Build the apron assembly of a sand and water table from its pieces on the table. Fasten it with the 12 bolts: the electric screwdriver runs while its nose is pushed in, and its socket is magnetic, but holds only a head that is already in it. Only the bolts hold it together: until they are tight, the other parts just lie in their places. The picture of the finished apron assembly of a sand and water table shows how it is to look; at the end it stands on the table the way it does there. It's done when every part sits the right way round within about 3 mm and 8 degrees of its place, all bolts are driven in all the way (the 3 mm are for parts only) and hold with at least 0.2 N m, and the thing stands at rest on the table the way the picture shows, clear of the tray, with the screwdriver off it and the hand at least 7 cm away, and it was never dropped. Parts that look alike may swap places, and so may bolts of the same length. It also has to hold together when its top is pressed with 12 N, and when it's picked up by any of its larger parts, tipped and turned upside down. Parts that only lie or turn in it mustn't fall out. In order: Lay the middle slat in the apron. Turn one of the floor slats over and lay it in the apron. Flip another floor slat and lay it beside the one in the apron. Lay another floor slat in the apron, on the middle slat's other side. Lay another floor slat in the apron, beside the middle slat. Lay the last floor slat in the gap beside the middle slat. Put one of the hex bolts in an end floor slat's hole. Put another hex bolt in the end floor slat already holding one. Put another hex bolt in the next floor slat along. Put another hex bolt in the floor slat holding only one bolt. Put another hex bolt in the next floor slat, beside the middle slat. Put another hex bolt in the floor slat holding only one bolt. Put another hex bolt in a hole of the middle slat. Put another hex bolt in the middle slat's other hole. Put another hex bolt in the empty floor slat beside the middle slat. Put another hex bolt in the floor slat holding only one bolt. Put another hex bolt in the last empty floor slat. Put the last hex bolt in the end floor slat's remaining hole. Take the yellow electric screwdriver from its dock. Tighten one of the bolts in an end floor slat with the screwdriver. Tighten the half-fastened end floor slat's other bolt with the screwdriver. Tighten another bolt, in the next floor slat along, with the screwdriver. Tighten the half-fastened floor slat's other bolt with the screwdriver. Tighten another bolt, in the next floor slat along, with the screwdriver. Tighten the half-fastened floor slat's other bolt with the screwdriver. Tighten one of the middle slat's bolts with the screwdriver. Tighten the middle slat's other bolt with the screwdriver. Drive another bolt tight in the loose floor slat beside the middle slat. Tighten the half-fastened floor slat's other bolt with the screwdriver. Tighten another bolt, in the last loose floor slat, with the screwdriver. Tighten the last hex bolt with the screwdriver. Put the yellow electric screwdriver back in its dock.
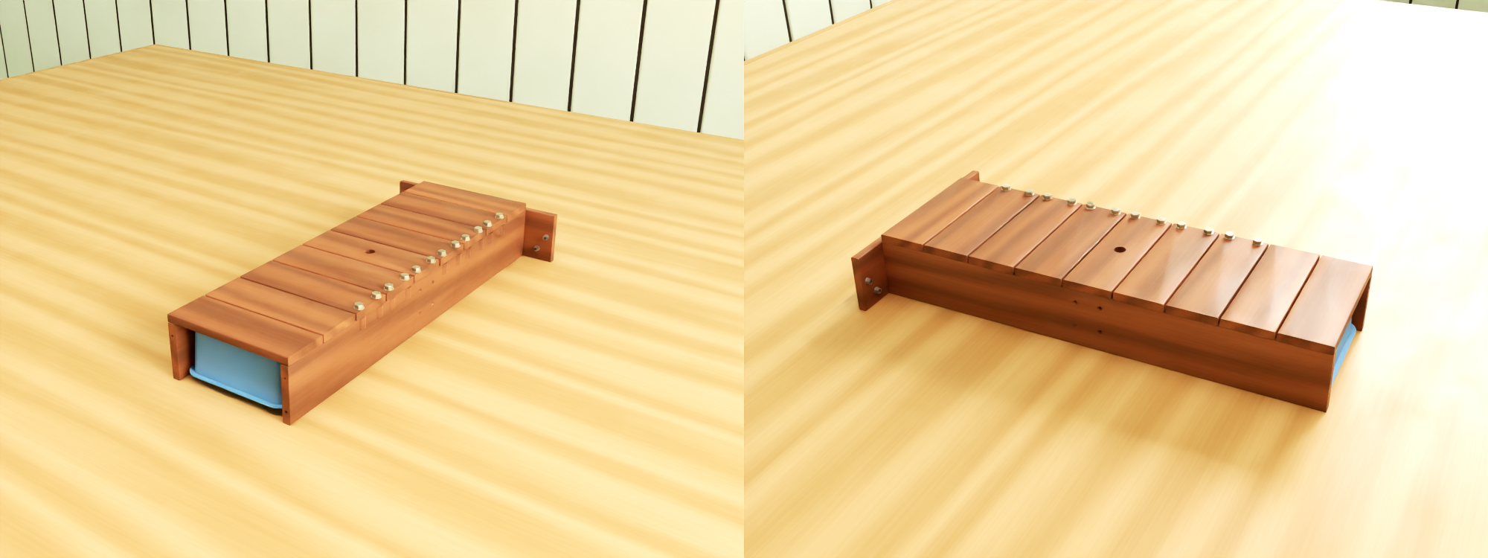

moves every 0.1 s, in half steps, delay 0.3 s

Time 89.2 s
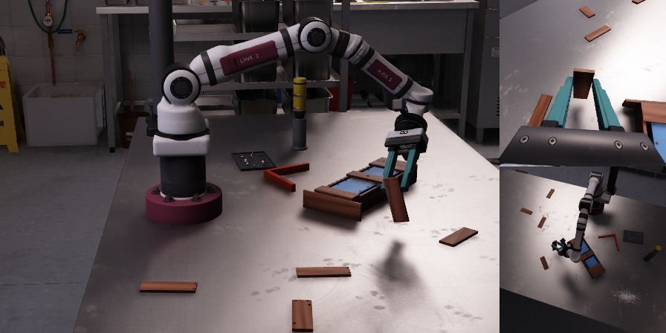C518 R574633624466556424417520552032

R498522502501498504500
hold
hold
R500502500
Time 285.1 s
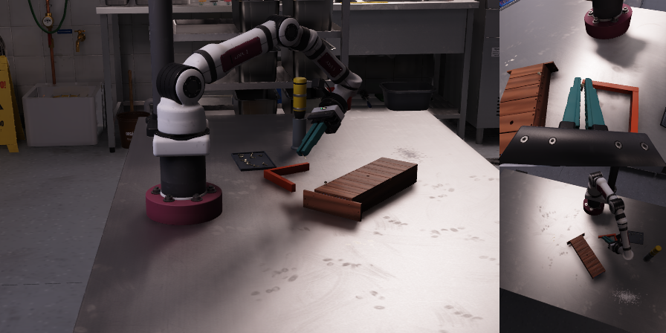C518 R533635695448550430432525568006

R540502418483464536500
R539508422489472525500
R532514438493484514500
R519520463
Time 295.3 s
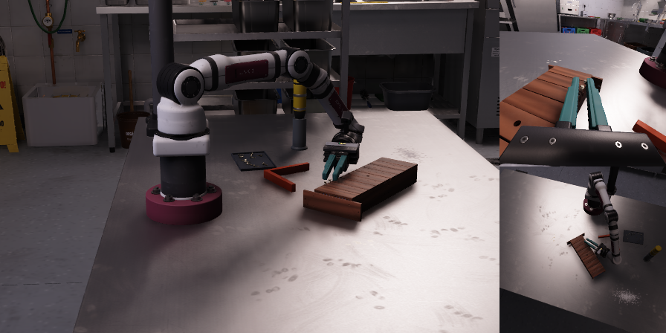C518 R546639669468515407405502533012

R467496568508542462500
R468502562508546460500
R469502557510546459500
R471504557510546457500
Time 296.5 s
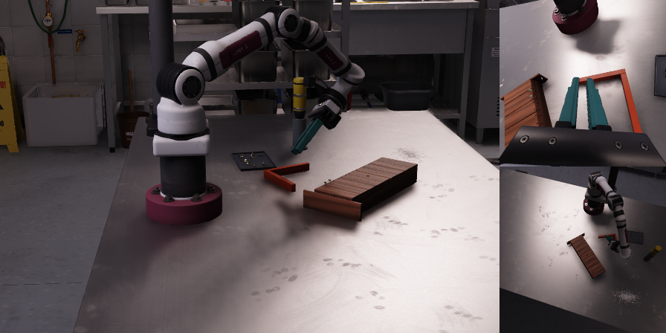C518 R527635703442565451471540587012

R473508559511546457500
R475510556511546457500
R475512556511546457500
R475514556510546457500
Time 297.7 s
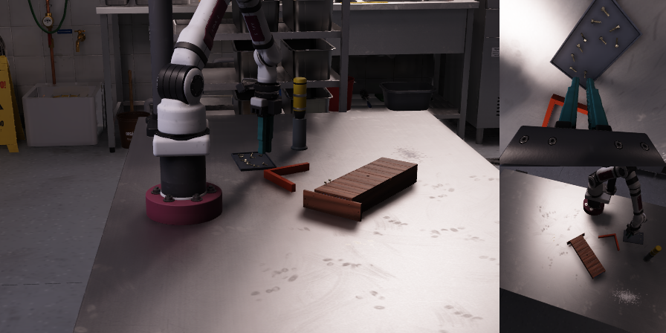C518 R509648738498600499571502571012

hold
hold
hold
hold
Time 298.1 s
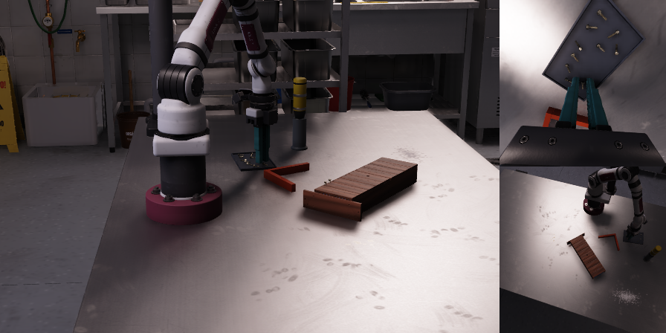C518 R508653739500600500572500569012

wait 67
R500502502
hold
R500506502
R500510500
R500510500
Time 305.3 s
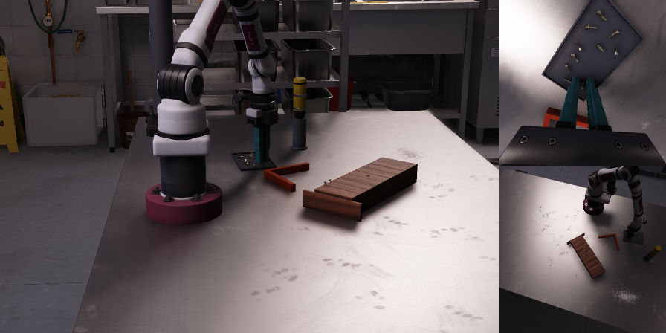C518 R508654740500600501572500569012

R500508498500500500488
hold
hold
hold
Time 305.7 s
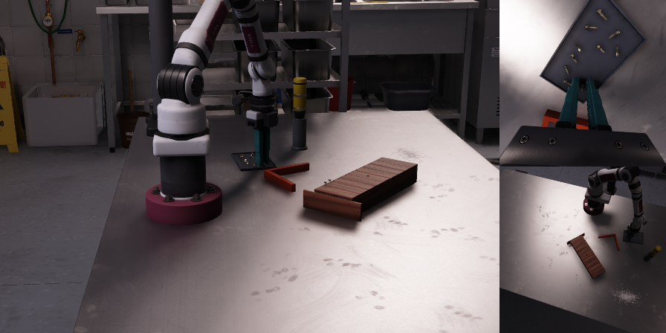C518 R508655740500600501572500569012

hold
R500488498
R501468496498498500500
R510446481491486504500
R525436462481472508500
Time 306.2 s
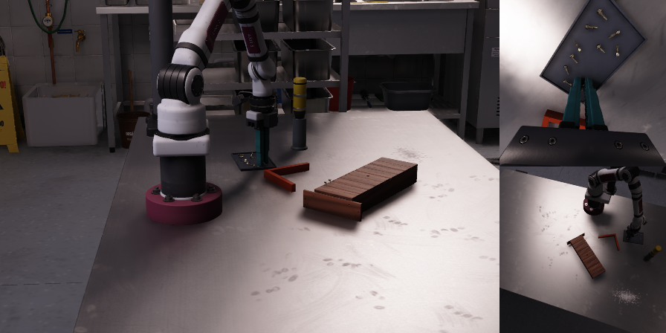C518 R508655740500600501572500569006

R532444448472458514500
R533458444467448519500
R531472441466444523500
R533480440467444527500
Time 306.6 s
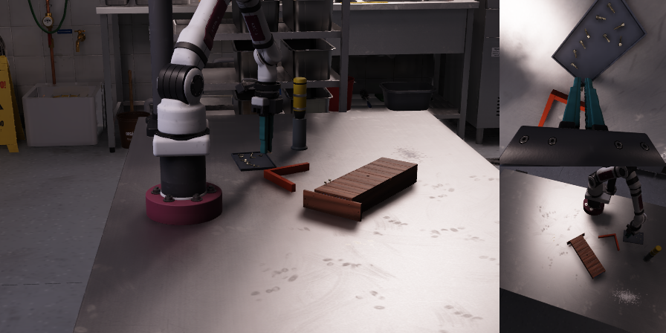C518 R512644734497600493562507578006

R533484440468444531500
R535486440468446535500
R534488438469448537500
R533492440470448541500
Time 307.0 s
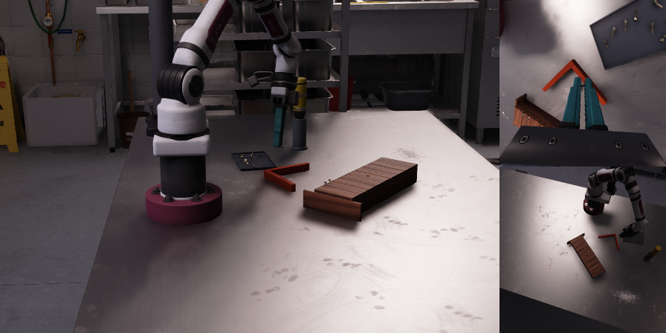C518 R518638723487594468526534590006

R533494440472450544500
R532494438473454548500
R532494438474458550500
R532498438474460554500
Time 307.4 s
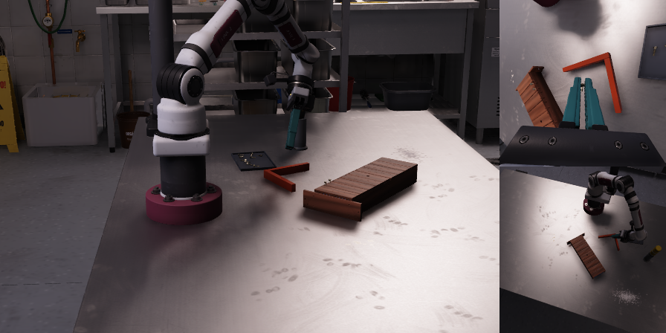C518 R526636710479580444481553583006

R534498438477462556500
R534498438478464560500
R535498440478468562500
R534500438478474564500
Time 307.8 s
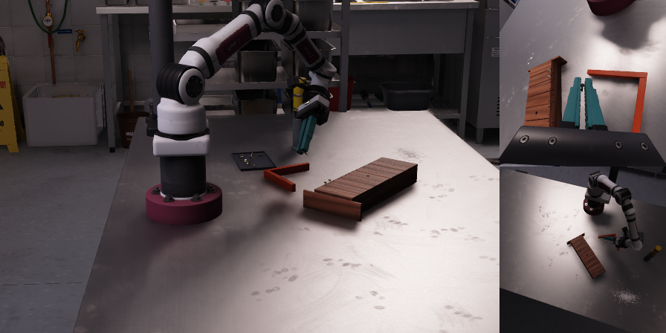C518 R533634698472560425440551562006

R535500432480478561500
R536502425482482561500
R536508427486486550500
R534516436490492531500
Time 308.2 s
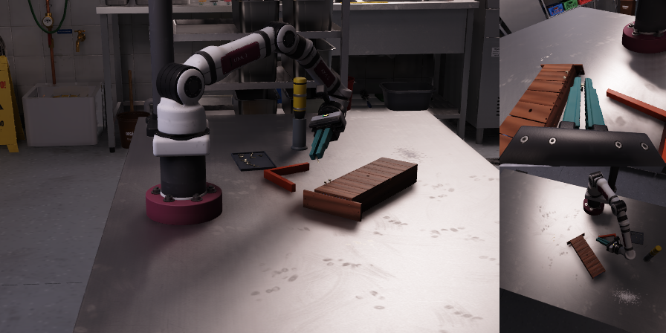C518 R540634686468534412413525542006

R526520456495494515500
R514522481
R505518495
hold
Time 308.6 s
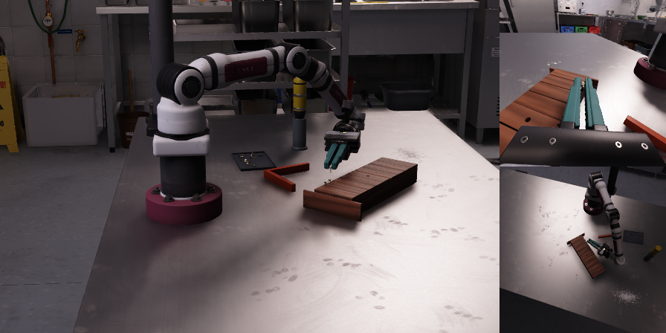C518 R548636672467517407406502534006

hold
hold
hold
hold
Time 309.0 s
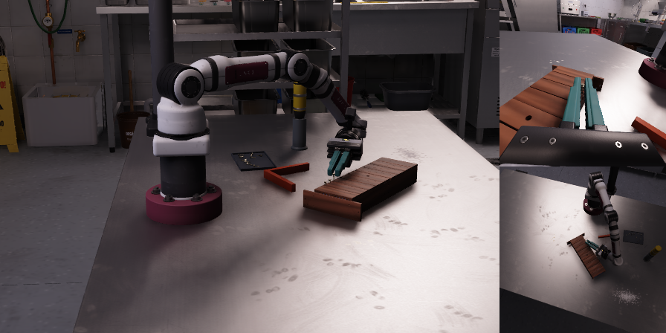C518 R549639671468516407405501532006

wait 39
R500502502
hold
R500502502
hold
R500502500
R500504500
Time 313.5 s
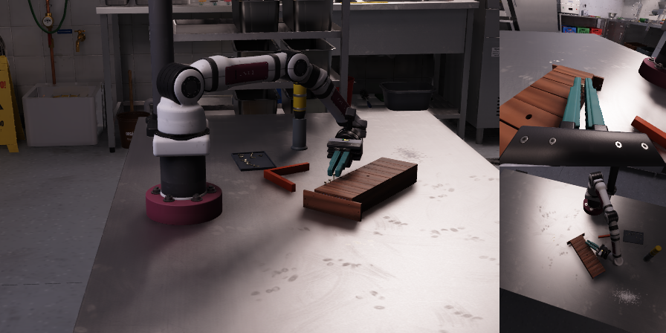C518 R549639671468516407405501532006

R500504500
R500504500
hold
hold
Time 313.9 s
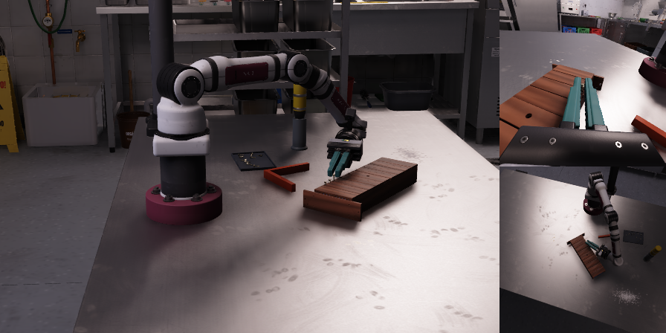C518 R549640671468516407405501532006

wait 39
R500502500
R498506500
R498506500
R500506502500500500515
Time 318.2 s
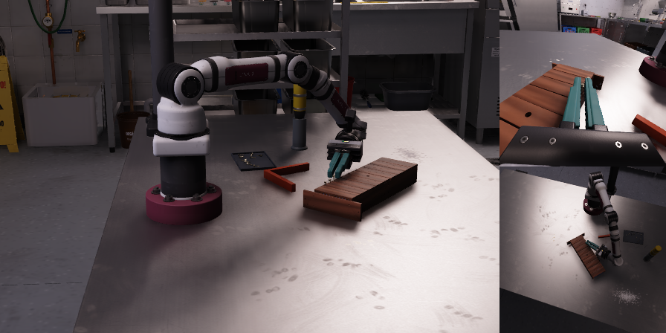C518 R549640671468516407405501532006

R500504500500500500506
hold
R500500500
R500498500
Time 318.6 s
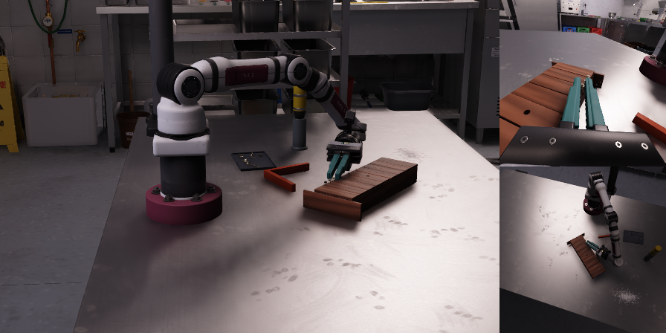C518 R549641671468516407405501532014

R498484502
R495468507
R483466528503504495500
R470472551507506493500
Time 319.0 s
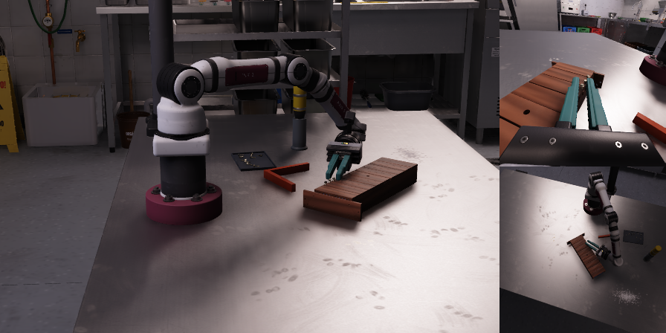C518 R548641671468516406405501532012

R458484572515512485500
R452492583522520477500
R452498585526524470500
R455498581530526467500
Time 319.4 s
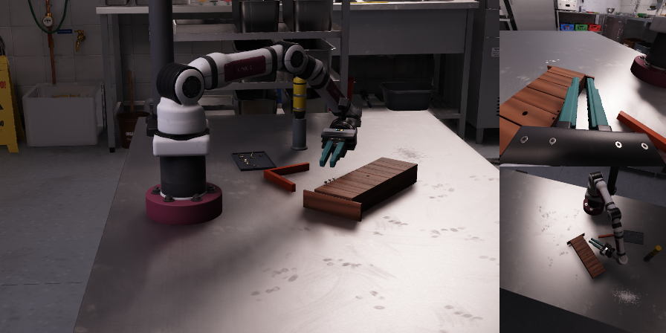C518 R544635679467521408406503534012

R457500578532528467500
R457500578532528467500
R455502579532528467500
R453504581534528466500
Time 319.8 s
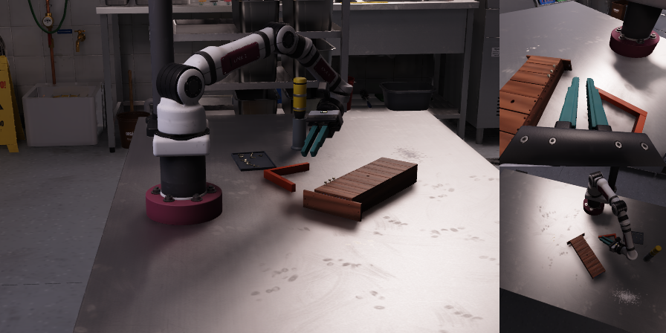C518 R534634695460545420415514550012

R455506581534528466500
R459506580534528466500
R459508580534528466500
R457508580534528466500
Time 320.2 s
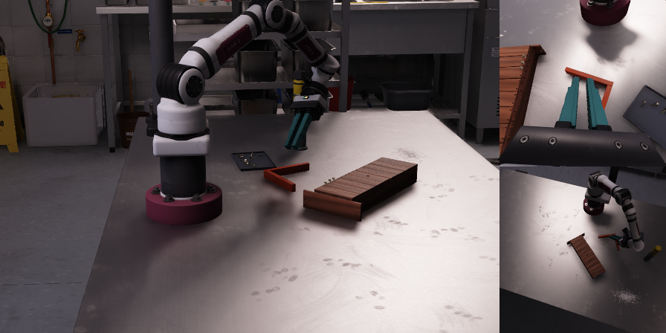C518 R525635710461570440429519568012

R455510579534528466500
R457512578534526466500
R459516578534526468500
R459520578532526469500
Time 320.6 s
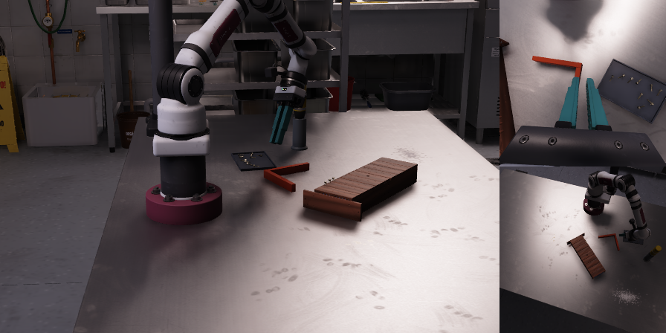C518 R516636726472589464447517583012

R457530578531524471500
R457542576526520476500
R465550560519514484500
R478550539511508492500
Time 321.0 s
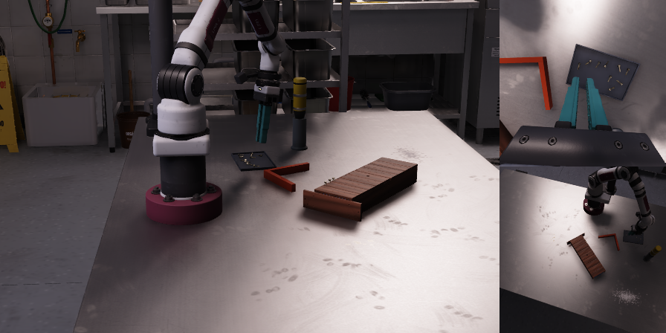C518 R506641741489599488465507593012

R488542519505504497500
R495530507
R500516502
R500506500
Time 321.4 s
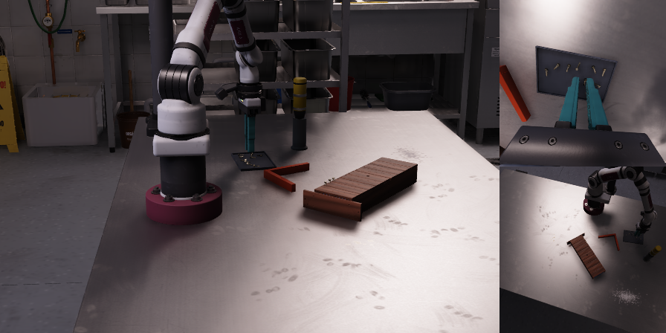C518 R500650752499600499473501596012

hold
R500500500
hold
hold
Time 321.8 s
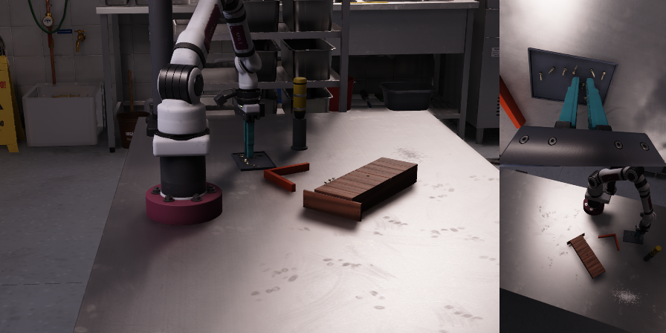C518 R500653752499600500474500596012

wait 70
R500500500500496500500
R500502502500486500500
R502504502500484500500
R502504500500490500500
R502504498
R501502494
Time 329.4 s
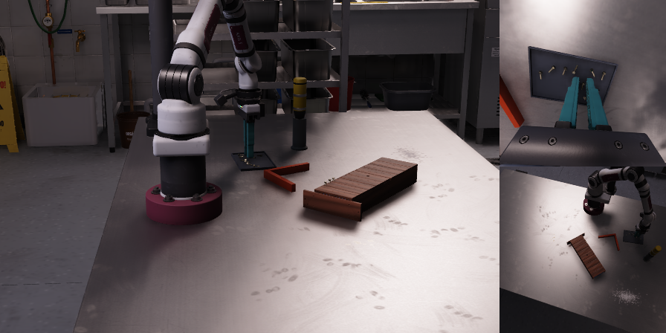C518 R500653752499600500470500595012

R500502492
R501504494
R502506498
R500506500
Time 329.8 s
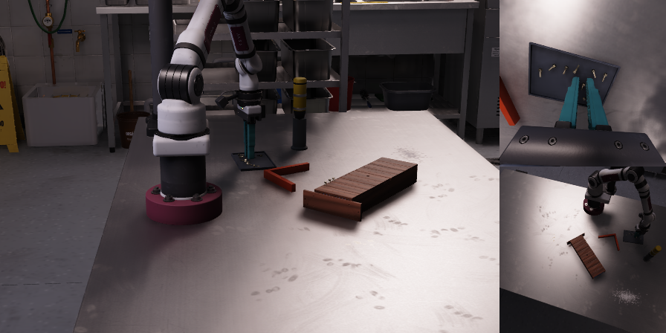C518 R500654752499600500466500594012

R500506500
hold
hold
hold
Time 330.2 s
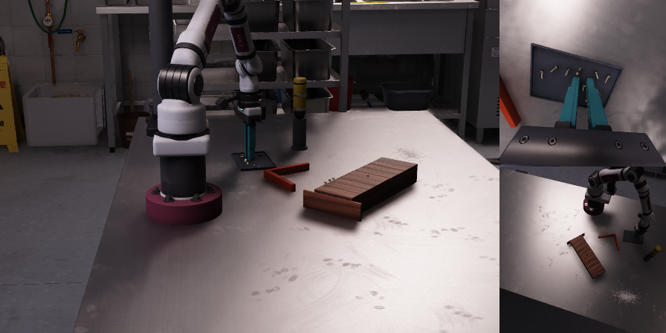C518 R500655751499600500466500594012

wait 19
R500504500500500500488
hold
hold
hold
R500502500
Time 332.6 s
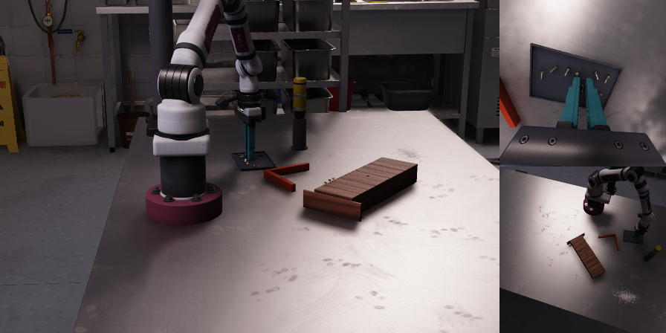C518 R500655751499600500466499594006

R502488498
R503468495
R512448481495496505500
R527440462488490511500
R537446443477484517500
R543458432470478523500
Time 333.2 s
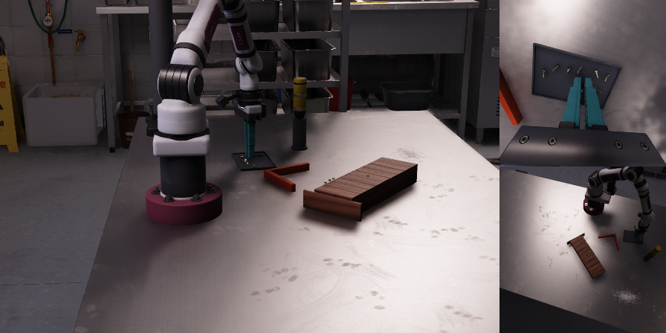C518 R501652751499600500466499594006

R544470428465474528500
R544478428463472528500
R543482430463472528500
R542486428463474528500
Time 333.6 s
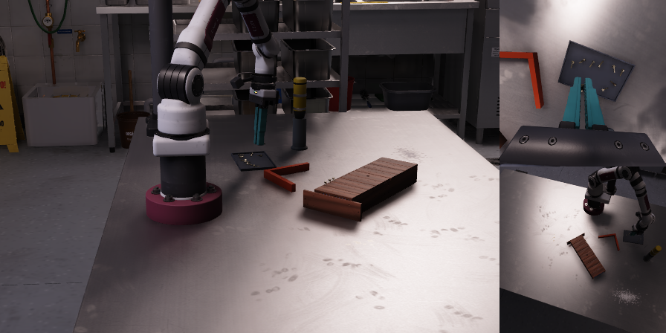C518 R508641741489599487456507589006

R544490428463474528500
R546492427465472528500
R547494429465472528500
R545494430463472528500
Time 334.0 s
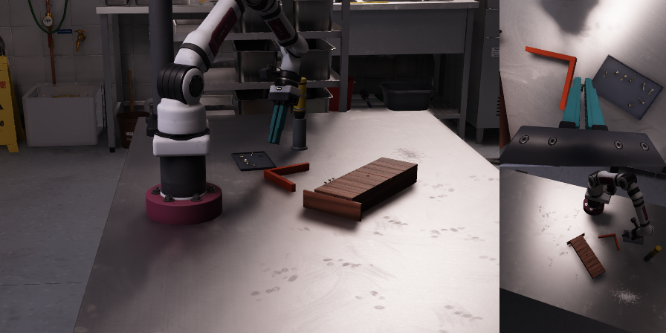C518 R517637726475588460438517577006

R545494430463472528500
R549494429465472528500
R549496429465472528500
R549498429463472528500
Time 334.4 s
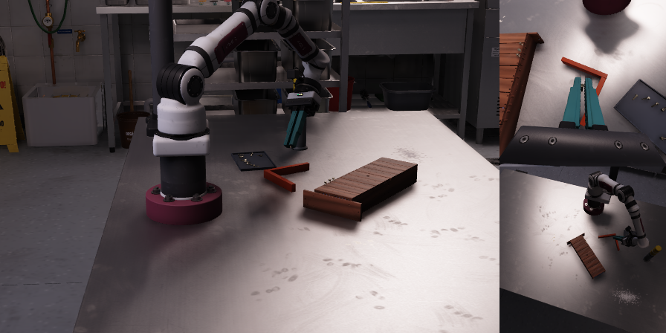C518 R527635712469570436422519559006

R547498429463470528500
R549498429463472528500
R550500424466474525500
R550506418472478522500
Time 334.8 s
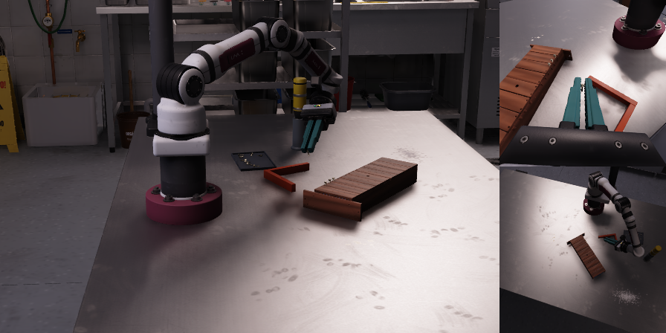C518 R537634699471546416409514539006

R546512425481482516500
R539516441489488508500
R525518464495494503500
R511520483
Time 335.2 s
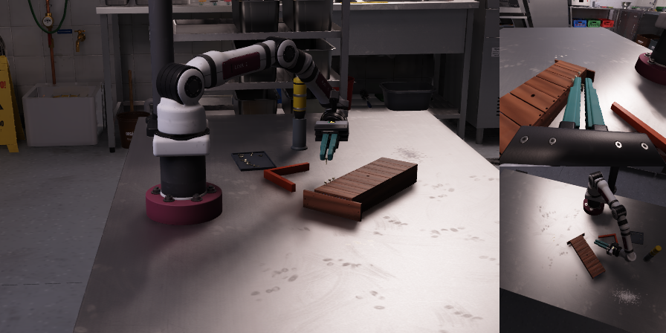C518 R547634683480521404402504521006

R503516495
hold
hold
hold
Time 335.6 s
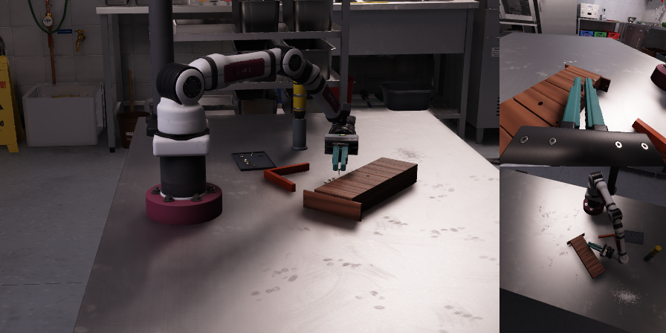C518 R552638675484514402401501516006

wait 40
R498502500
R496502501
hold
hold
